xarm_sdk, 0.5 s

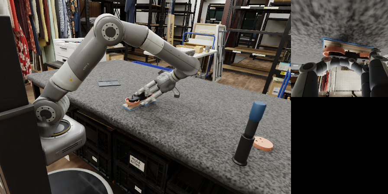R 521 -166 56, -7 72 -69, -100 -10 0, 0, tips 0 -11 158, 30 101 174, 0 8 160, -30 94 176. Base. Camera -236 -680 427, 75 53 -40, 60 -80 7
arm.set_servo_cartesian([520.9, -165.5, 56.3, -179.7, 46.6, -84.3])
arm.set_gripper_position(0)
arm.move_thumb(0.0, -10.8, 157.8)
arm.move_index(30.3, 101.5, 174.3)
arm.move_middle(0.0, 8.0, 159.9)
arm.move_ring(-30.3, 93.9, 176.4)
base.move(0.0, 0.0, 0.0)

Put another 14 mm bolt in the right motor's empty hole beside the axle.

arm.set_servo_cartesian([520.1, -165.2, 54.1, -179.7, 46.6, -84.4])
arm.move_thumb(0.0, -2.0, 152.5)
arm.move_index(30.3, 107.5, 170.0)
arm.move_middle(0.0, -6.8, 150.8)
